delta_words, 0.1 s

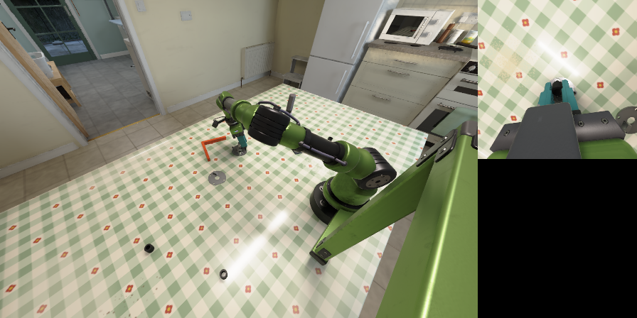R 23 493 577, 33 94 2, 5 0 -100, 20. Camera 547, 0 73 69, 100 0 0

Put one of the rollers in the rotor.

R down 3 away 1 tipaway 0 close 20
